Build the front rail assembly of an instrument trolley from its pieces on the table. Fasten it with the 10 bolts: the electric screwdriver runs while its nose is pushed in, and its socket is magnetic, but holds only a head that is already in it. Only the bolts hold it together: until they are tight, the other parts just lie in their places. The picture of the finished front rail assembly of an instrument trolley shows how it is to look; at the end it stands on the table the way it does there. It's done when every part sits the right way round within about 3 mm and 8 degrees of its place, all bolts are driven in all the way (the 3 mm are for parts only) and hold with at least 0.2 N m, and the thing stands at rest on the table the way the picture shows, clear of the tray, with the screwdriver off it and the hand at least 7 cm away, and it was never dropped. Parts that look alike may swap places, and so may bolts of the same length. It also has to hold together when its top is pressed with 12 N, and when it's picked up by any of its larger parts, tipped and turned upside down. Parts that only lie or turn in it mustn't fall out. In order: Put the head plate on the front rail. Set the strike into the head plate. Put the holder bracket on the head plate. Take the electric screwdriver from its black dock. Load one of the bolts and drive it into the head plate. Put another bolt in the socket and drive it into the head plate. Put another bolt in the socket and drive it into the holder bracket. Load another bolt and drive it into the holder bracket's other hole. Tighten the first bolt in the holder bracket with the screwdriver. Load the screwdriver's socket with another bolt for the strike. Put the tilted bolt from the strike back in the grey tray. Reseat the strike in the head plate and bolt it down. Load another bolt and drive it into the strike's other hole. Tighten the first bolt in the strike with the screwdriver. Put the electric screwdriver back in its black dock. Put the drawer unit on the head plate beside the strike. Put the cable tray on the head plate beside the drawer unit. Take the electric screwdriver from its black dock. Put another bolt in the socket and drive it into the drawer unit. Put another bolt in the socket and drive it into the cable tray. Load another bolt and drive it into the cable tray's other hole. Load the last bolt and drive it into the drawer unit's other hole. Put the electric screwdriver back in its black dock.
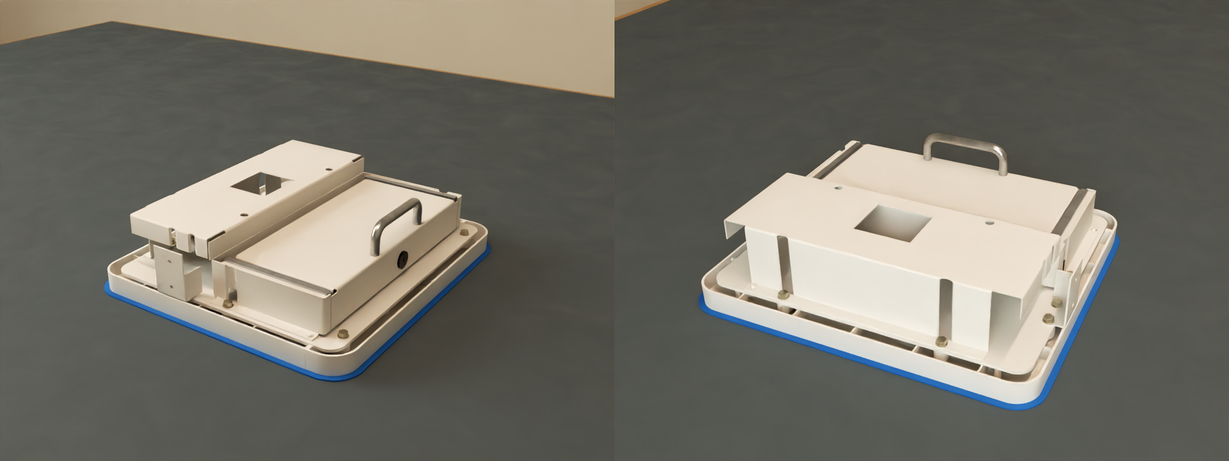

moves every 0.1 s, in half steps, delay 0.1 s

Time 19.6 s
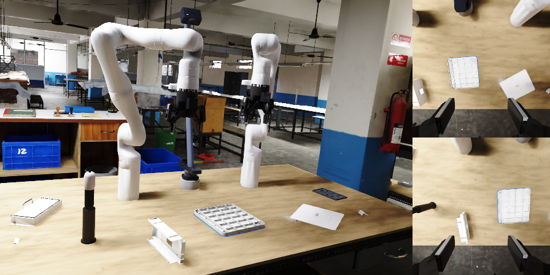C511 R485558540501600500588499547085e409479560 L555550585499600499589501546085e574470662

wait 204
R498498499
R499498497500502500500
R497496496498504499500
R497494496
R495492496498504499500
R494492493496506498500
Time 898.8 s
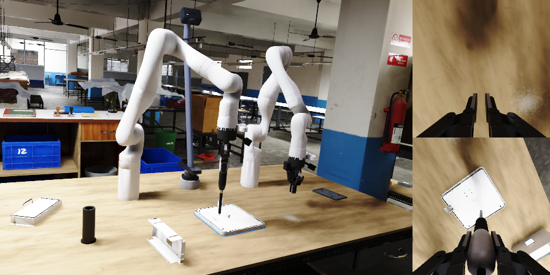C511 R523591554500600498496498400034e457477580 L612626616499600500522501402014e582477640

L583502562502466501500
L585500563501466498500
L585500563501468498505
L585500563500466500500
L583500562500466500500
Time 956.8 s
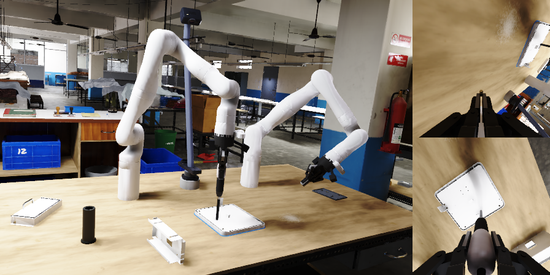C511 R521596551500600497497497400034e457477577 L623619622432573504433440456003e639500649

L458500478464532520500
L458502478464530520500
L458502478462528520500
L457502479462528520500
L456500481462526520500
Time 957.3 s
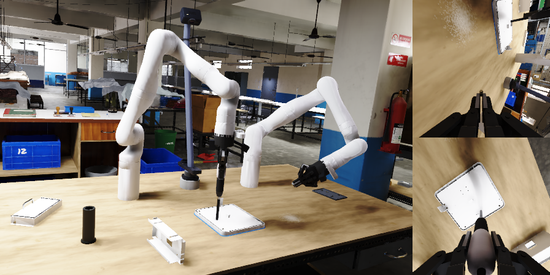C511 R521596551500600498497498400034e457477577 L612620616421561504439421500003e648508650

L456498481460526519500
L458498482457524520500
L456500481457522520500
L455500483459520520500
L455500483457520520500
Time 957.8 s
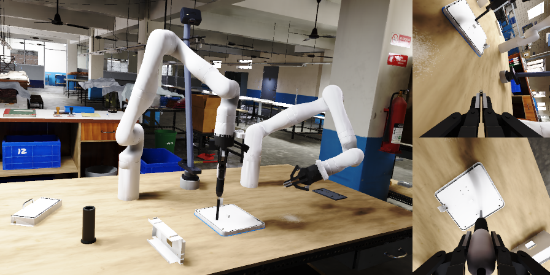C511 R521596551500600498497498400034e457477577 L600620611412547504459420543003e656519651

L457500484456518519500
L456500486455516521500
L456500486455516521500
L454502485455514521500
L454500485456512519500
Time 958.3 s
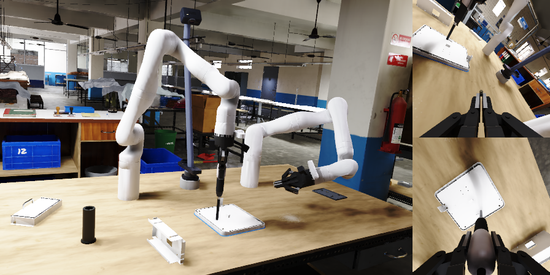C511 R521596551500600497497497400034e457477577 L589620607406533503481437575003e665534653

L456500486454510518500
L455498487453508520500
L455500487453508520500
L454500489456506519500
L459500489458504518500
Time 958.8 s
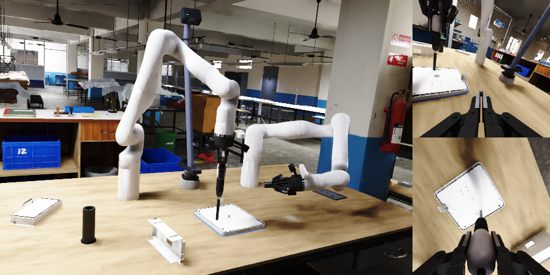C511 R521596551500600498497498400034e457477577 L575620602401514503500478597003e671554654

L468498493467502513500
L487498496484500506500
L498500499
L502500501500500500500
L500500500
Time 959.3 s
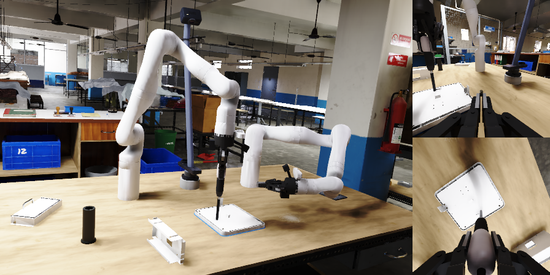C511 R521596551500600497497497400034e457477577 L569619601400505502503501600003e673566655

hold
hold
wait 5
R498504499
R500490500
R500468500
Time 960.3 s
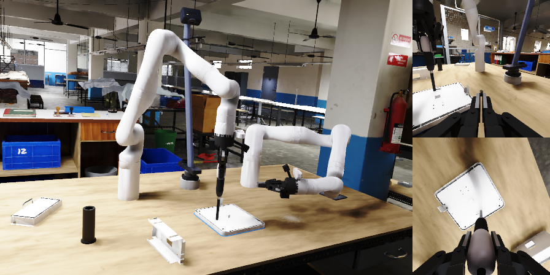C511 R521596551500600498497498400034e457477577 L569619601400505503503501600003e673566654

R500438500
R503412499
R505404504
R512404512
R530424534
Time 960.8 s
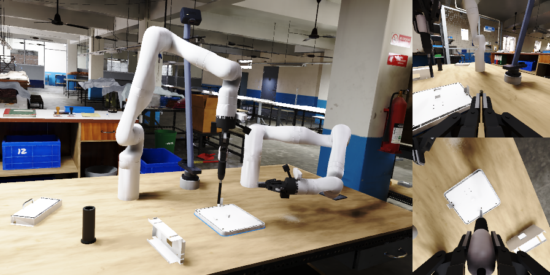C511 R521580552500600498497498400034e452475580 L569619601400505503503501600003e673566654

R551450560
R564476575
R567486578
R569490579
R570490582501502498500
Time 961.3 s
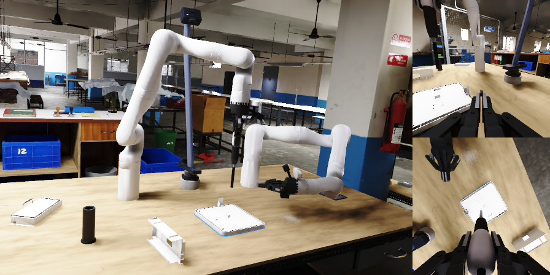C511 R536567569499600498497498400034e458476583 L569619601400506503503501600003e673566654

R569490579
R569492579
R569492579
R567492578
R566490576
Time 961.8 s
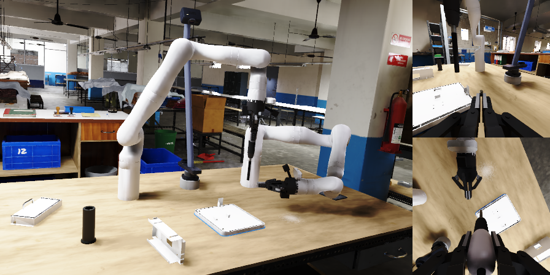C511 R555565590500600498496498400034e474483588 L569619601400506503503501600003e673566654

R561494571
R542508551
R521522526
R508518506503500499500
hold
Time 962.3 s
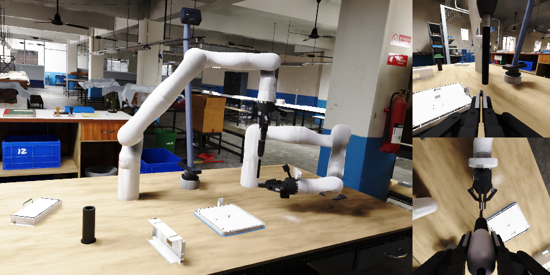C511 R566567603500600498496498400034e488491595 L569619601400506503503501600003e673566654

hold
hold
Le507536523
hold
hold
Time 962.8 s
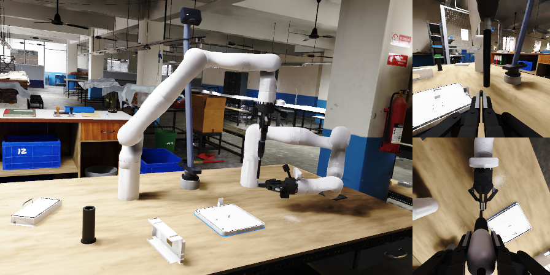C511 R566567603500600499496499400034e488491594 L569619601400505503503501600003e673569656

hold
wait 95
R500502500
R500506500
hold
R500500500
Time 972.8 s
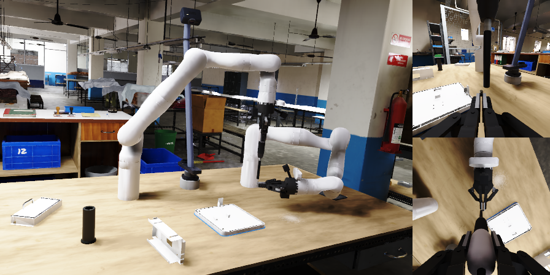C511 R566568603500600499496499400034e488491594 L569619601400505503503501600003e674570658

hold
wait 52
R500496500
R500492500
R500492500
hold
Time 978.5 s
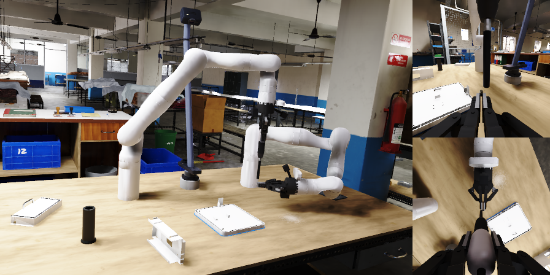C511 R566568603500600499496499400034e488491594 L569619601400505503503501600003e674570658

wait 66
R498500495
R497506483499500497500
R496508480
R498506490
R500504500
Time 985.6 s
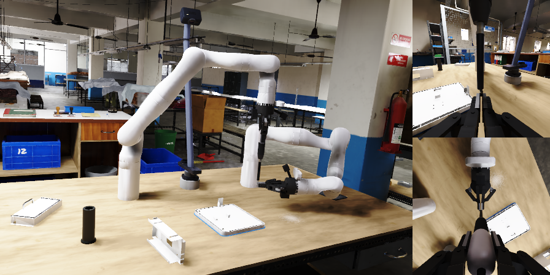C511 R566569601501600498496498400034e487490593 L569619601400505503503501600003e674570658

R500506500
R498508499
R498508499
R500508500
hold
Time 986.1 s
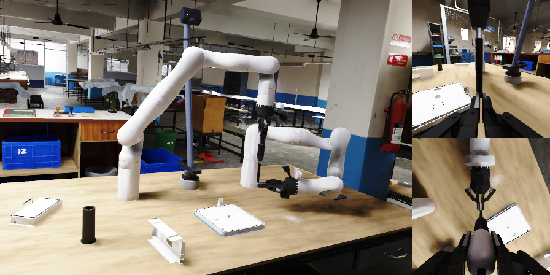C511 R566571600501600498496498400034e486489593 L569620601400506503503501600003e674570658

R500500500
R500492500
R499488502
R500484504
R499484506
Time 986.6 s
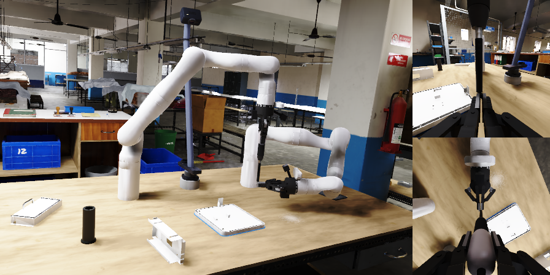C511 R566570600501600498496499400034e487490593 L569619601400505503503501600003e674570658

hold
hold
L500500500
hold
Le503520512
hold
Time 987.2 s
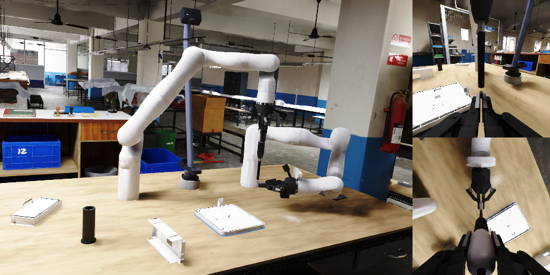C511 R566568601501600498496498400034e486489593 L569619601400505503503501600003e674570658

hold
hold
hold
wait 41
R500502500
R500506500
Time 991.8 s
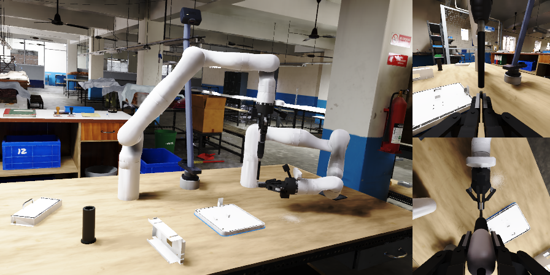C511 R566568601501600498496498400034e486489593 L569619601400505503503501600003e674573659

R500506500
R500506500
R500508500
R500514500
R500516500
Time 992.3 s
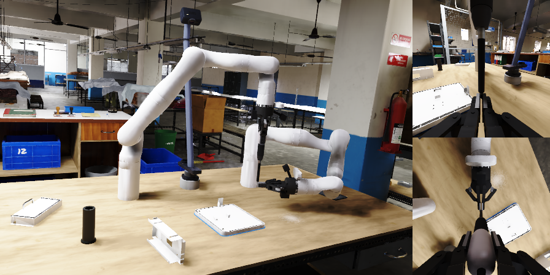C511 R566570601501600498496498400034e486490593 L569619601400506503503501600003e674573659

R500520500
R500518500
hold
R500500500
R498492499
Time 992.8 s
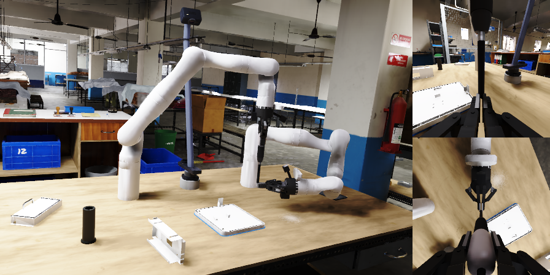C511 R566572601501600498496498400034e486489593 L569620601400506503503501600003e674573659

R498492499
R499498497
hold
hold
Le501516507
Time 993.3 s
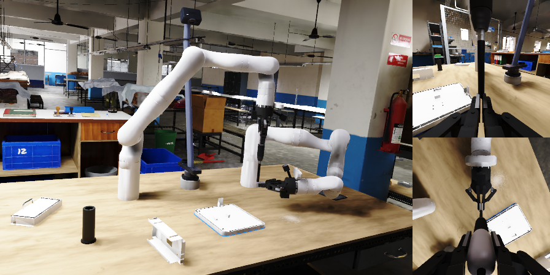C511 R566571601501600498496499400034e486489593 L568619601400506503503501600003e674573659

hold
hold
hold
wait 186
L500500500500500500503
hold
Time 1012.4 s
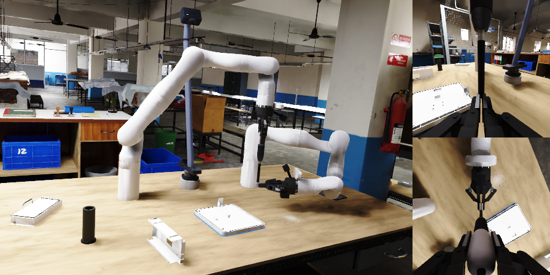C511 R566571601501600498496498400034e486489593 L569619601400505503503501600003e674575660

R500496500 L504500500
R500490500 L513500500
R495484496 L522498500
R485478484 L531498499
R466486464 L546496497499500497500
